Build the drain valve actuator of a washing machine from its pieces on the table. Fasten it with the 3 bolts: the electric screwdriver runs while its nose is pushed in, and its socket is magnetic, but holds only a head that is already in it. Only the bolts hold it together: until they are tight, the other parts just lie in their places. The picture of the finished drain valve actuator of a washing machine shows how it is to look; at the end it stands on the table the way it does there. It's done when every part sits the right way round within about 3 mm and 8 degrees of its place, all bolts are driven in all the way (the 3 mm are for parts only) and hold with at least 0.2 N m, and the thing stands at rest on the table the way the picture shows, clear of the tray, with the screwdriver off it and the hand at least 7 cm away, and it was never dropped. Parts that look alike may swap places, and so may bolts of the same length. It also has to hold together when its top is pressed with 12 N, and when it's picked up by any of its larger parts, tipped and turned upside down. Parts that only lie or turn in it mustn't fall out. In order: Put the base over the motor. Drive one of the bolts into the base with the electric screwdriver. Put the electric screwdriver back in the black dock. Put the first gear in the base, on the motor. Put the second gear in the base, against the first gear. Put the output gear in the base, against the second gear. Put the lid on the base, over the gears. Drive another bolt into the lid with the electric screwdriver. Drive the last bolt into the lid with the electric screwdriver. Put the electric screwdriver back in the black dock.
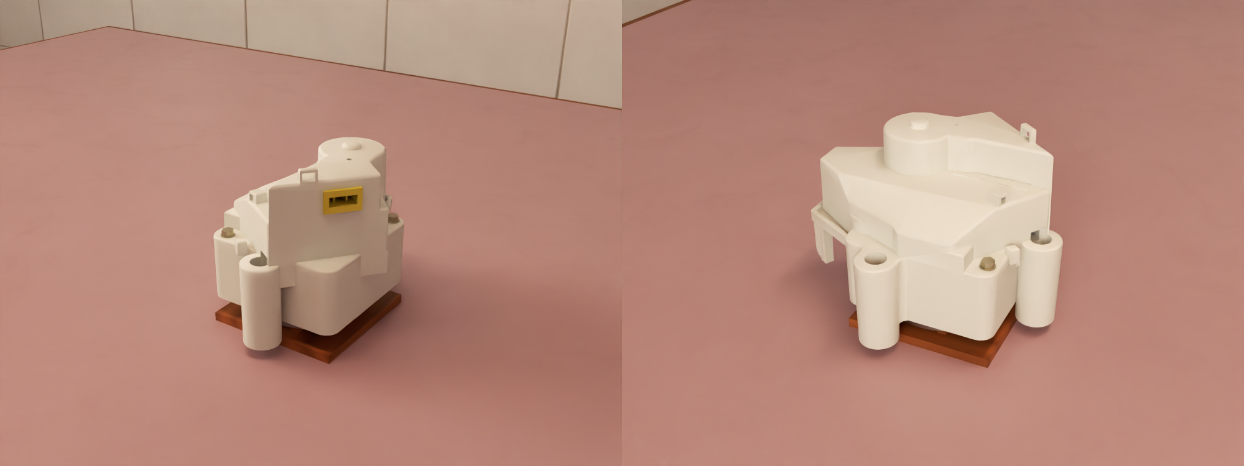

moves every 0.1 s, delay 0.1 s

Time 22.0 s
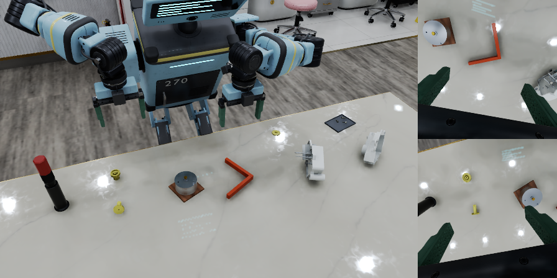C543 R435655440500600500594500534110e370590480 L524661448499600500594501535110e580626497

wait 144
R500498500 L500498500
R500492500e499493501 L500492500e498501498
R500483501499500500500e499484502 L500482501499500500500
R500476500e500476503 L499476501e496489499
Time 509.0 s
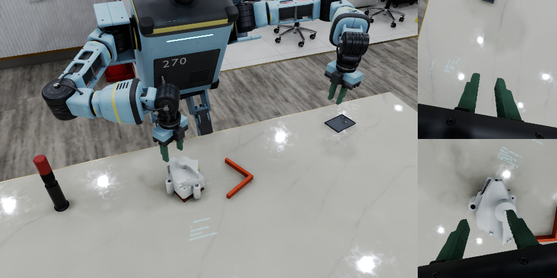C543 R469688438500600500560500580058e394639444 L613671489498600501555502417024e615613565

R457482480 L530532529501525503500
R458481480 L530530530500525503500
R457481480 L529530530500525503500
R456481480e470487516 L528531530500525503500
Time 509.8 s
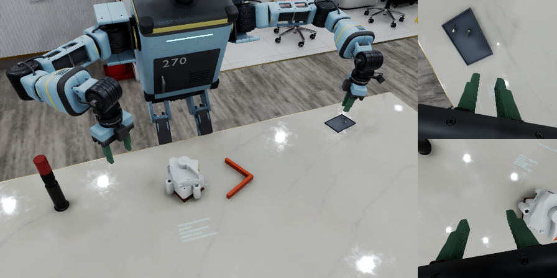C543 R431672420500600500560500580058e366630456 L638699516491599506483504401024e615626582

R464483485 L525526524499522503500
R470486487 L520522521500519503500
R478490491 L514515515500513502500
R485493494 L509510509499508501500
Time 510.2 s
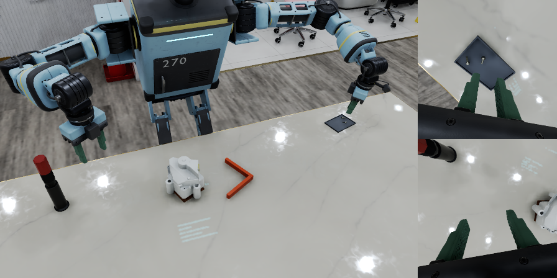C543 R416665413500600500560499580058e360628462 L648709526488599508454502411024e615628583

R493497497 L504505504499504500500
hold
L500500500
hold
hold
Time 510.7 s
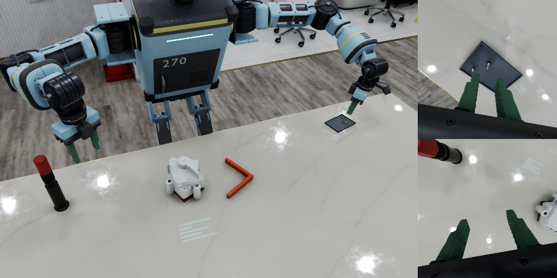C543 R414664412500600500560500580058e358627463 L649711528488599508450501413024e615628583

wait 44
L500500500500500500489
L499502501499500498500
L497505502498499496500
L495510503496498494500
L494517504495498493500
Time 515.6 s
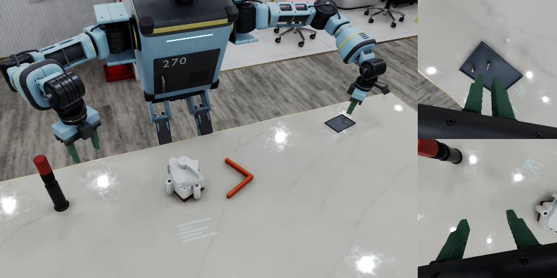C543 R414664412500600500560500580058e358627463 L649712528491599506450501413013e615629585

L494522504495498494500
L496524503497499496500
L498523502499499497500
L499519500499500499500
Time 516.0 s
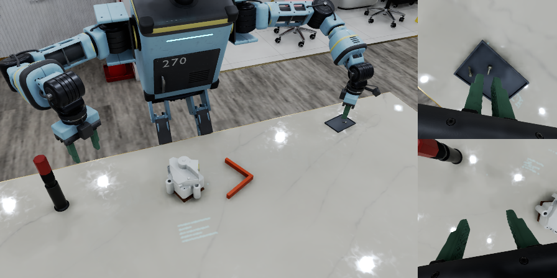C543 R414664412500600500560500580058e358627463 L646721530499600500453500412013e613630590

L499513500
L500507499
hold
L500501500
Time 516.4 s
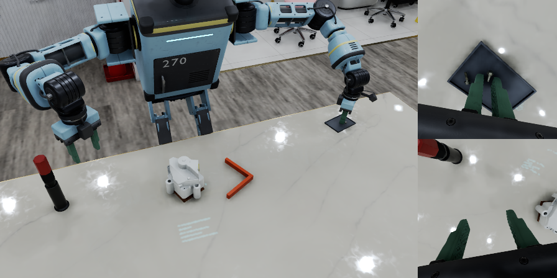C543 R414664412500600500560500580058e358627463 L646727530500600499453500412013e614630587

hold
hold
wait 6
L500500500500500500487
hold
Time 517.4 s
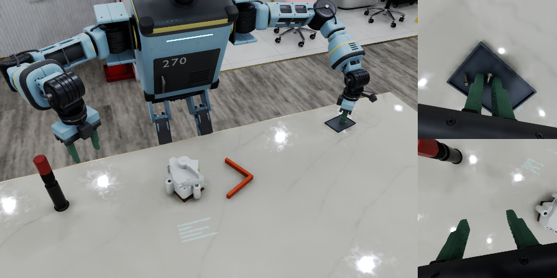C543 R414664412500600500560500580058e358627463 L646727530500600499453500412013e614631587

hold
hold
hold
hold
hold
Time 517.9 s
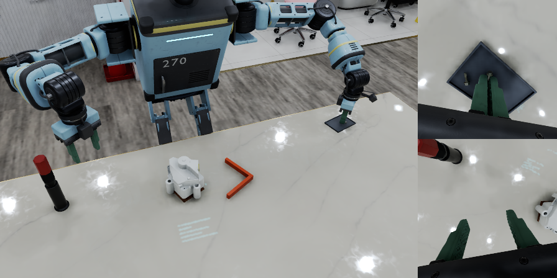C543 R414664412500600500560500580058e358627463 L646727530500600499453500412003e614631587

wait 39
R499500500500500500505
R495500501500501500500 L500497500
R490501502500503500500 L500493500
R482501502500505500500 L499487498
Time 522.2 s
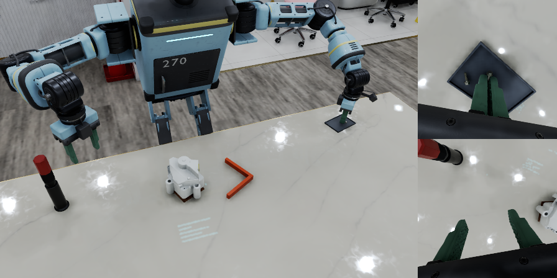C543 R412664412500600500561500579063e358627463 L646726530500600499453500412003e614630587

R473501502500506500500 L497483496500502501500
R464500502500508500500 L492484488499505502500
R459500503500510500500 L486487480499508503500
R456500503500511500500 L478492470498512505500
